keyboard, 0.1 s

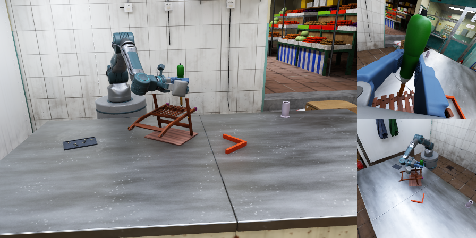R 25 275 1376, 80 10 60, 60 0 -80, 25. Base. Camera 534, -1 32 95, 100 3 0

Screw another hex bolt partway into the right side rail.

> x25
